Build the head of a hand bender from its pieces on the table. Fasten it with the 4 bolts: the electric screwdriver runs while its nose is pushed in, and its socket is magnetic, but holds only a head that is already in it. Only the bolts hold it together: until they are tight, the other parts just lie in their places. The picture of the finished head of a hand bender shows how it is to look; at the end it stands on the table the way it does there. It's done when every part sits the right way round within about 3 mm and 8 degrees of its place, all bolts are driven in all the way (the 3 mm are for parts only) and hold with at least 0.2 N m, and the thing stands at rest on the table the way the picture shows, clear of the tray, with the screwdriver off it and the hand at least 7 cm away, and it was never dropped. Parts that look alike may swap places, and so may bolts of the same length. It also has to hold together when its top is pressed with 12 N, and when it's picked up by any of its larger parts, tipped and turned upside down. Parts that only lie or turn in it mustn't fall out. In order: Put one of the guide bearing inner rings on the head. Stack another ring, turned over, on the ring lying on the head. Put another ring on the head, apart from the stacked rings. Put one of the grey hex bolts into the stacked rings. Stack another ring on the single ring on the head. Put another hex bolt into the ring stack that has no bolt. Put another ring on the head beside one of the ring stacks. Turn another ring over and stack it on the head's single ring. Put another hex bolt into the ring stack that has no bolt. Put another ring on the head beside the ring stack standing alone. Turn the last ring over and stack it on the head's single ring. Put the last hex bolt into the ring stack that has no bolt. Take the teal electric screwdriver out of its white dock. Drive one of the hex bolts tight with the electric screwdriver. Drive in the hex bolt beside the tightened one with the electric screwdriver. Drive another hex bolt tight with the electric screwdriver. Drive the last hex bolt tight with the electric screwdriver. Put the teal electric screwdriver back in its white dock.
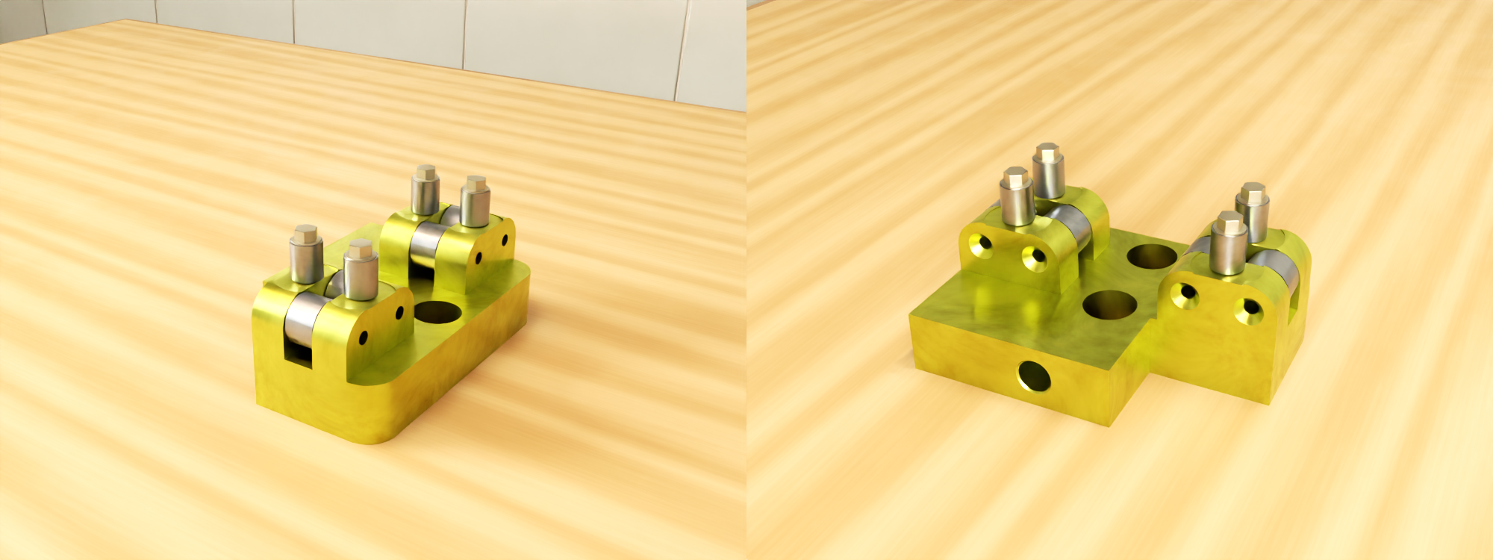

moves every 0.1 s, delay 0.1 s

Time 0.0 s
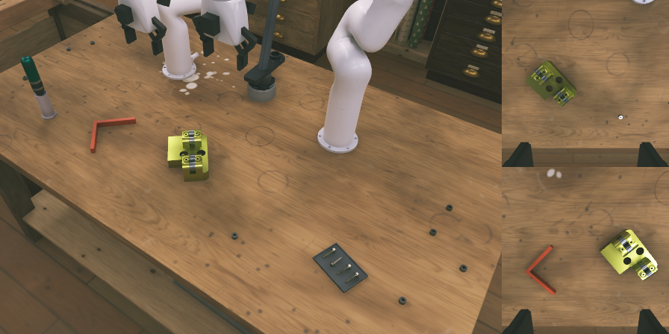C546 R433663511500600500582500443089e426603617 L489648472500600500582500443089e588603507

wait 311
R500500500500508500460 L500500500500492500460
R500500500500529500460 L500500500500471500460
R500500500500548500460 L500500500500452500460
R500500500500556500500 L500500500500444500460
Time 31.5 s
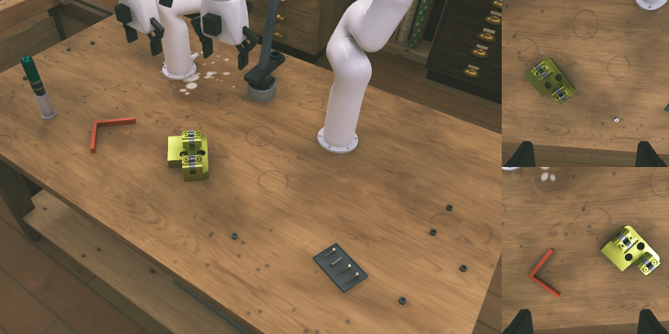C546 R433663511500600500571500430089e427603617 L489648472500600500591500458083e588603508

R500500500500555500460 L500500500500445500460
R501500500500555500460 L500500500500444500466
R499500501500548500467 L501501499500452500500
R494502504500529499500 L505503496501472500500
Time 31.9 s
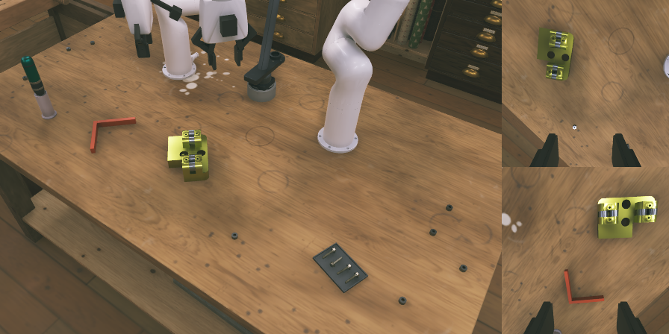C546 R433663511500600501497501400054e431603617 L489648472500600500592500538046e586602511

R486504508499515498500 L512507489501486501500
R476507513499511498500 L520512480501490502500
R467509517499514497500 L527517473502487502500
R463512520499516497500 L533521471503484503500
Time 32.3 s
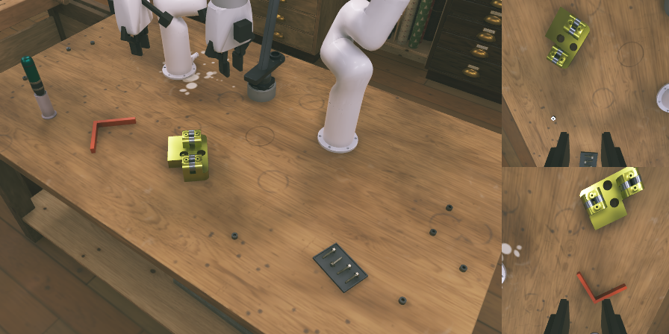C546 R428664514502600500465500406030e432604621 L494651468499600501576500565030e589603514

R459512521498517497500 L536522470503483503500
R457513523497518497500 L539524471502482503500
R457512524497518497500e502507518 L538524474502483503500
R458512524498519497500 L540523473502482504500
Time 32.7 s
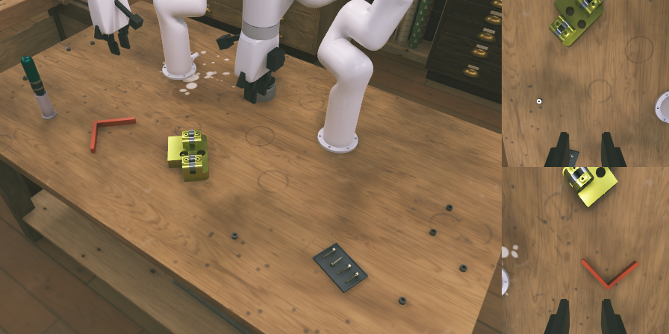C546 R411670523506600496443500418030e433606629 L509661456495600504558500581030e596606518

R459512523498518497500 L541524475502482504500
R457512524497519498500 L544524477501481504500
R459511524497518498500 L542523480501482504500
R457511524496519498500 L543524480501482504500
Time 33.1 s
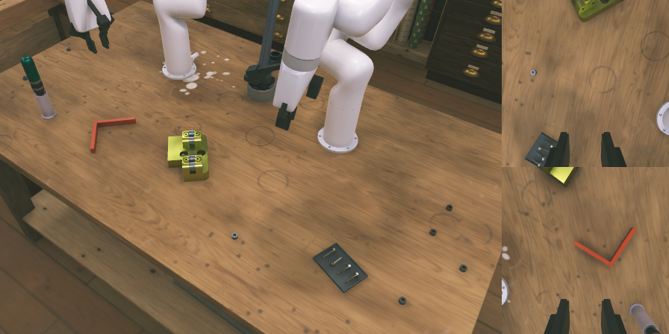C546 R393675533509599491423501437030e436608634 L526671445487599505534500594030e602609525

R457511523496518499500 L544524482500482504500
R456511523497518499500 L545524483500482504500
R457512523497518499500 L546525485500482504500
R456513523496519499500 L546527486500482503500
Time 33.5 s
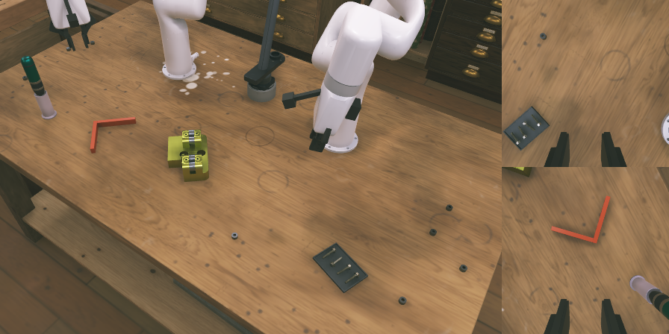C546 R375679542508598483409501459030e438608634 L545681438480598502508500600030e604613532

R457513522496519500500 L545525486499482503500
R456515524496519500500 L547526487499481504500
R458515523496519500500 L547524488498481504500
R457516523496519501500 L549525489498481504500
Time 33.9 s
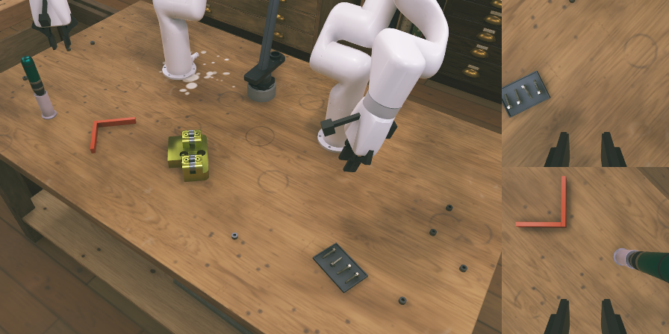C546 R357685552504597476401501485030e438606630 L564692432475597496482499598030e602614537

R459517521496518501500e488495485 L547524490498482503500
R458520523496518501500 L548524489498482503500
R458522522496518501500 L548524488498482503500
R460525521496518502500 L549523488497481503500
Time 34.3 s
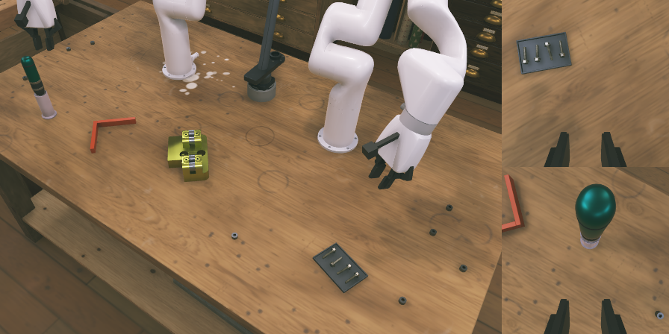C546 R339693561497595470401501513030e433604622 L584702428471595487457499590030e599612538

R461528522496518502500 L548523489497482502500e500493482
R464526520497516502500 L543521489497484502500
R464523517498514503500e478506419 L539520490497485502500
R463525516498515503500 L541520489497484502500
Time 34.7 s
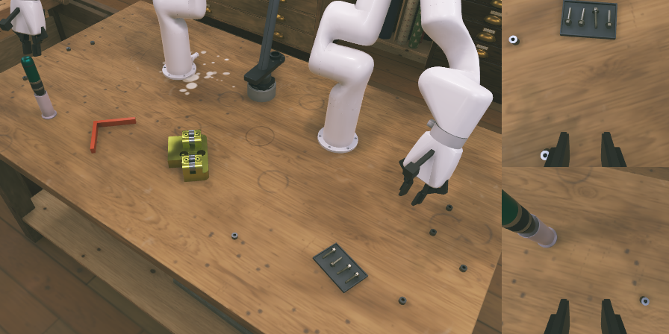C546 R323704570489594467407502537030e424602602 L604712424471593477435499576030e599609530

R462530519497516503500 L543521489497483501500
R463531519497516503500 L537523491497486501500
R465529518497515503500 L526525494498491500500
R473528513497512502500 L513521496499495499500
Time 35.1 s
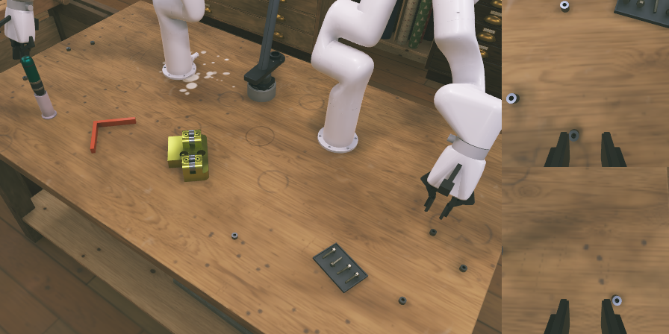C546 R307715578478592468418501557030e411610578 L620721420474591467420499560030e602608520

R481528509498509502500 L505515497
R491522502 L499507498
R497516499e493509493 L498503499
R500508498
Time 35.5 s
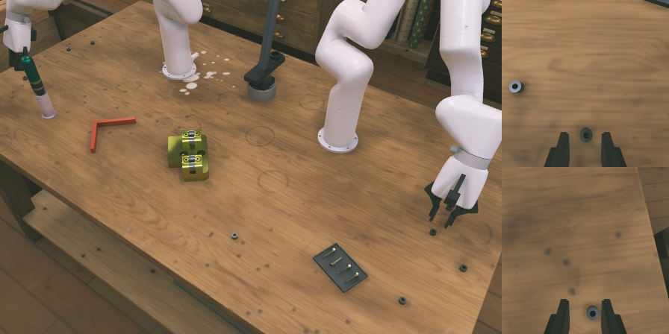C546 R298726583473591468426501567030e400618573 L623728419476591465418500557030e607610515

hold
hold
R500500499
hold
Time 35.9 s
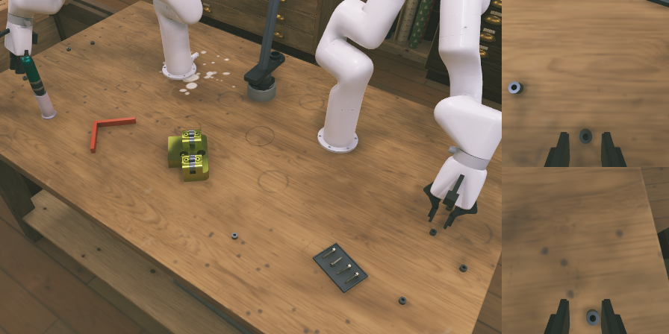C546 R298728582472591468426501567030e399619571 L623728419476591465418500557030e606610515

hold
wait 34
R500504502 L499504499
R499508504 L498508498
R500513507 L496513496
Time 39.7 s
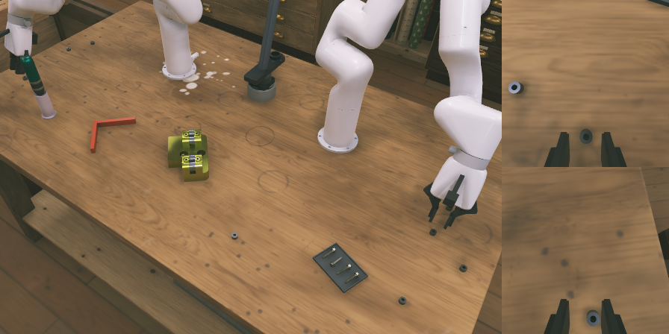C546 R298728583472591468426501567030e399619571 L623729419476591465418500557030e607610514

R500513507 L496515495
R501515506 L497514497
R500512502 L500511499
R499510502 L500509500
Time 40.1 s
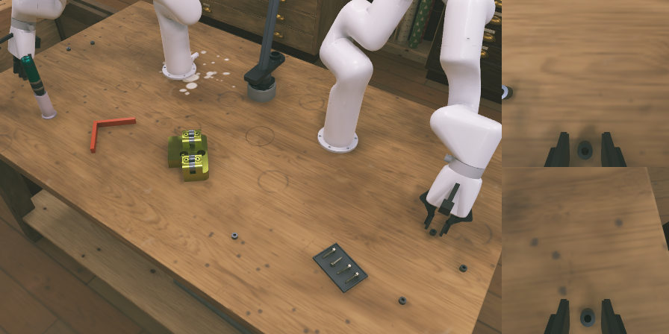C546 R298734585472591468425501567030e395622571 L622735418476591465418500557030e611612510

R500507500 L499507500
R500504499 L500504500500500500500
hold
hold
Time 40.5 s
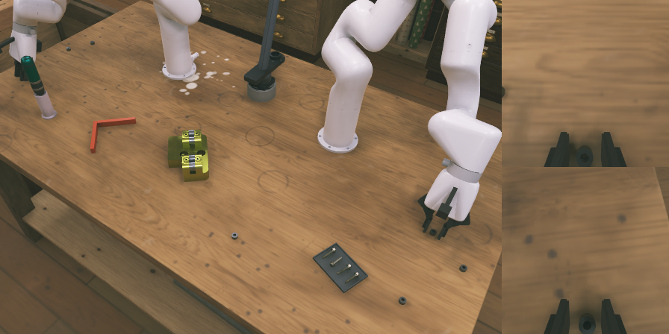C546 R298737585472591468425501567030e394624571 L622738418476591465418500557030e613613509

hold
R500500500500500500478 L500500500500500500478
hold
hold
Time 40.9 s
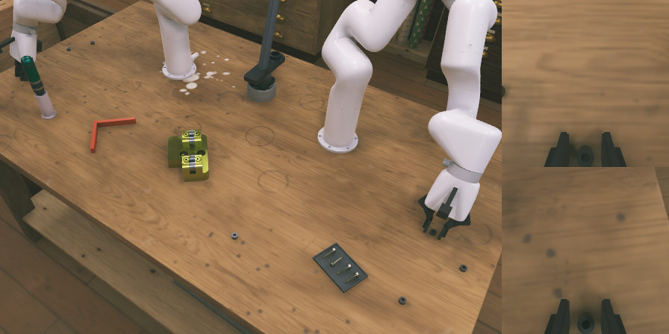C546 R298737585472591468426501567026e394624571 L622738418476591465418500557030e613613509

hold
hold
hold
hold
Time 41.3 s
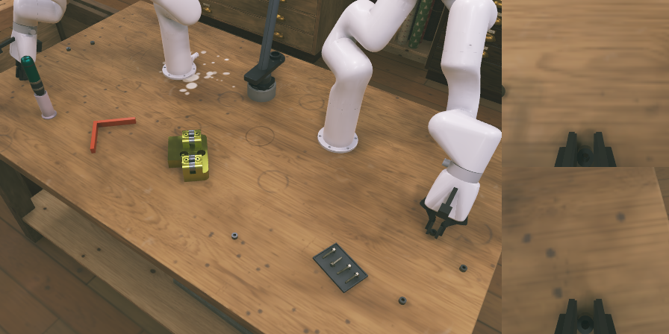C546 R298737585472591468426501567015e394624571 L622738418476591465418500557015e613613509

hold
R500497500 L500497500
R500492500 L500492500
R500485500 L500486500
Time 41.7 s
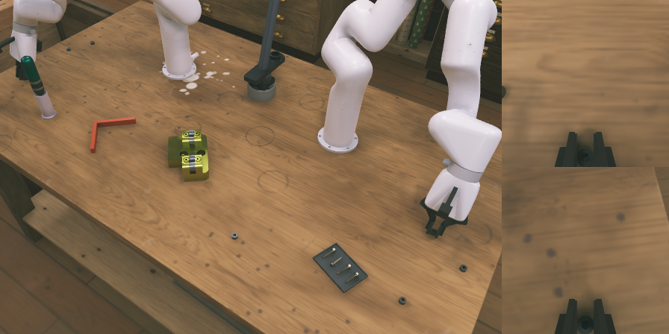C546 R298737585472591468426501567015e394623571 L622737417476591465418500557015e613613509

R501480500 L499480500
R501481500 L500480500
R500486500500500500500 L501486500
R500493500 L501493500
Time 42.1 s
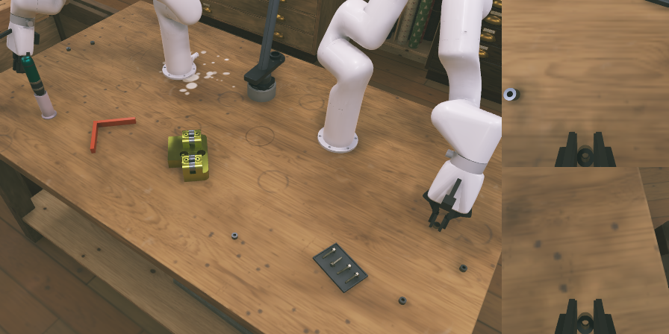C546 R298729586472591468426500567015e398620573 L622729418477591465418500557015e608610513

hold
R500499499 L500499500
hold
hold
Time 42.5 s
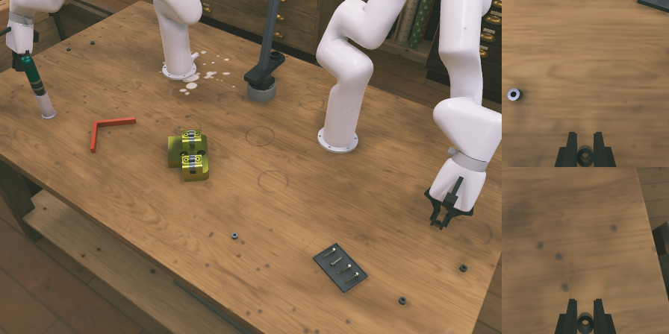C546 R298728585472591468426501567015e399619573 L622728418476591465418500557015e607610514

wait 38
L500502500
L499506500
L499512500
L499517500
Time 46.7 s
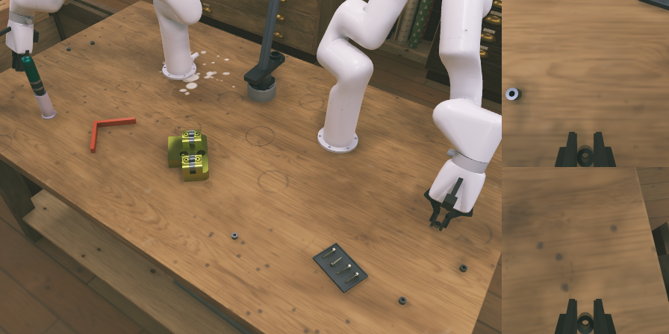C546 R298728585472591468426501567015e399619573 L622730418476591465418500557015e608610513

L500517500
L500513500
L500508500
L499506499
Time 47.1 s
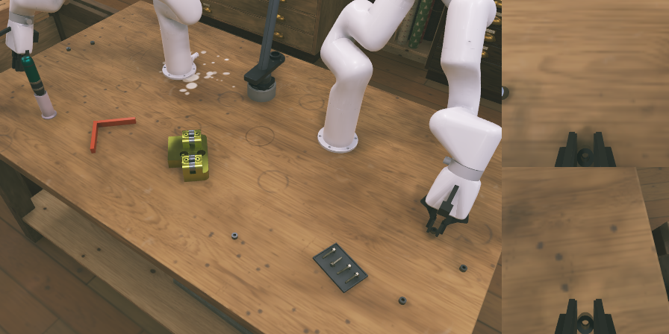C546 R298728585472591468426501567015e399619573 L622736418476591465418500557015e612612510

L500504499
hold
hold
hold
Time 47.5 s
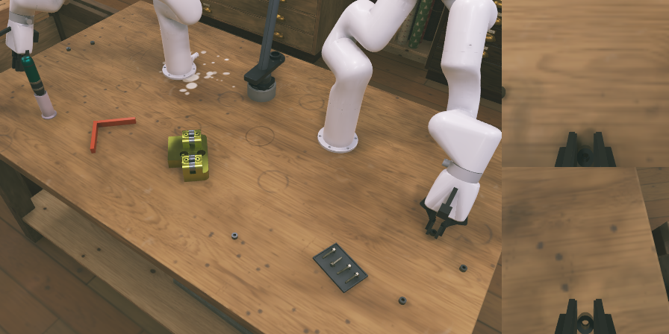C546 R298728585472591468426501567015e399619573 L622737417476591465418500557015e613613509

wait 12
L500500500500500500515
hold
hold
hold
hold
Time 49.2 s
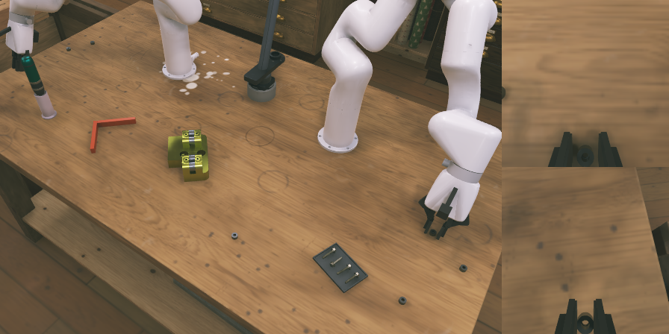C546 R298728585472591468426501567015e399619573 L622737417476591465418500557029e613613509

hold
L500499500
L500494500
L501487499
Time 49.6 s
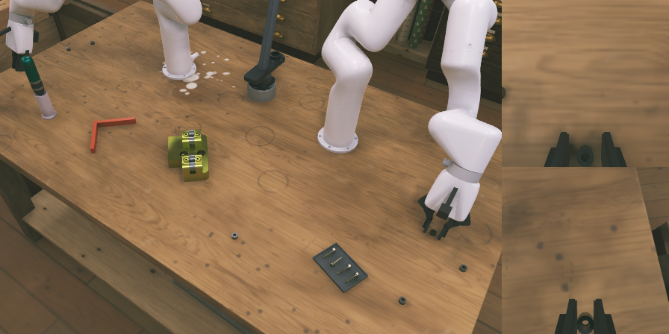C546 R298728585472591468426501567015e399619573 L622737417476591465418500557030e613613509

L503479495500499500500
L505475487500498500500
L511481473500497500500
L516489460500495500500
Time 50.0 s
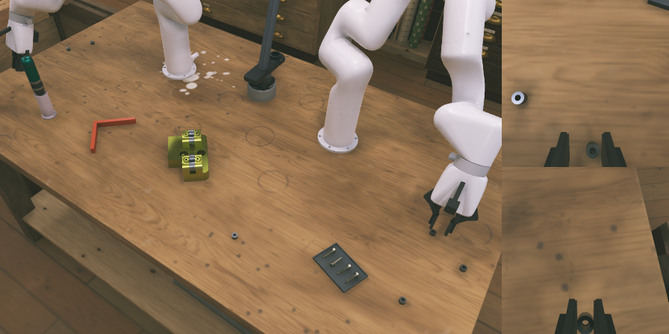C546 R298728585472591468426501567015e399619573 L623728414477591465416500555030e609611511

L518495457500494501500
L517496457500494500500
L515498466500495500500
L509500473500496499500
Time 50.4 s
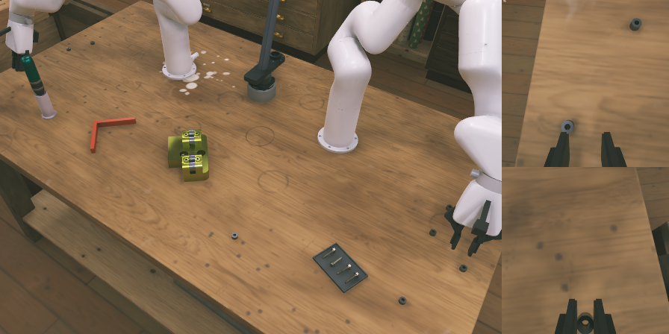C546 R298728585472591468426501567015e399619573 L631726396479591463412500548030e614614501

R500500500 L506505487
L501507494
hold
L500501500
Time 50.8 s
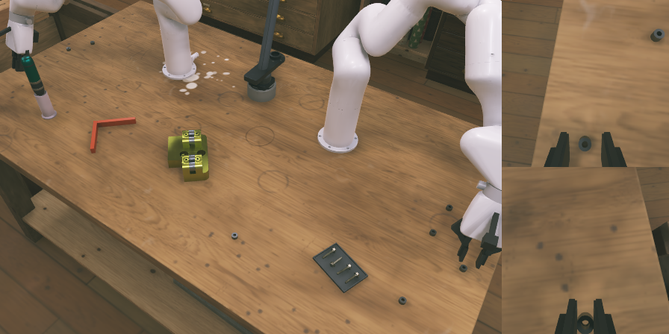C546 R298728585472591468426501567015e399619573 L633728391481591463411500546030e616617495

hold
hold
hold
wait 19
L500502500
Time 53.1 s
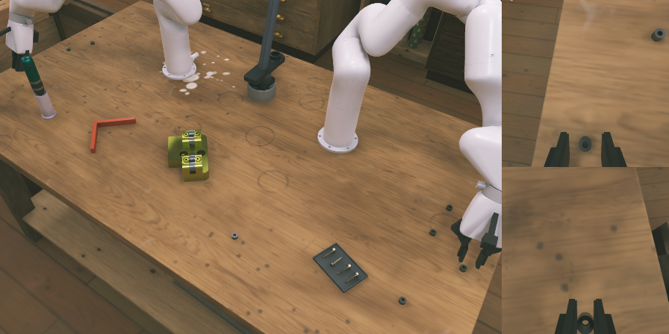C546 R298728585472591468426501567015e399619573 L633728391481591462411500546030e616617495

L500505500
L500510500
L500513500
L500515500
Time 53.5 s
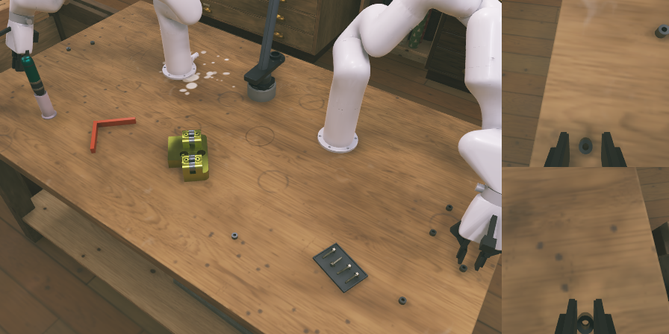C546 R298728585472591468426501567015e399619573 L633731391481591463411500546030e618618494

L500513500
L499511500e503504494
L499509500
L501506501
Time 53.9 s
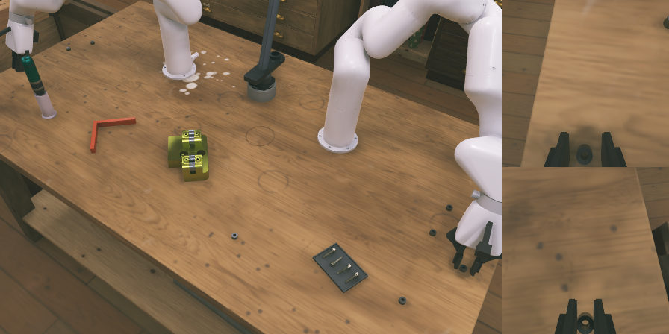C546 R298728585472591468426501567015e399619573 L633736391481591462411500546030e620620492

L500503500
hold
L500500500
hold
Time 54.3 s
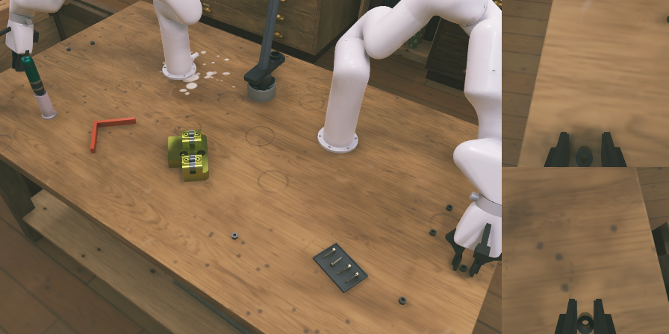C546 R298728585472591468426501567015e399619573 L633737391481591462411500546030e620621491

L500500500500500500478
hold
hold
hold
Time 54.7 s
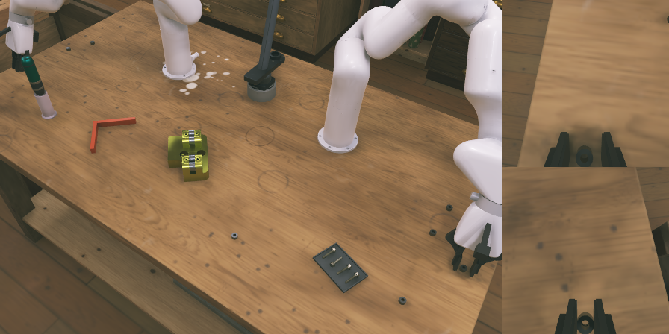C546 R298728585472591468426501567015e399619573 L633737391481591462411500546028e620621491

hold
hold
hold
hold
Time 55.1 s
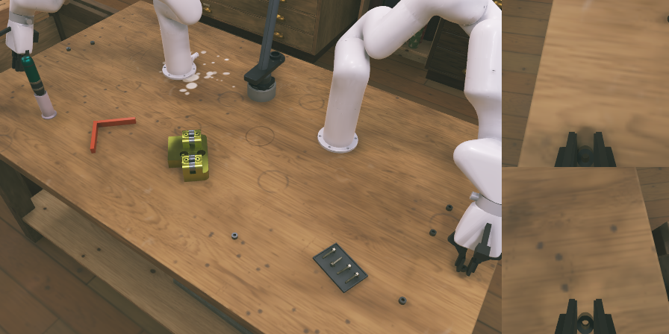C546 R298728585472591468426501567015e399619573 L633737391481591462411500546015e620621491

L500498500
L500493500
L501487500
L500481501
L499480501
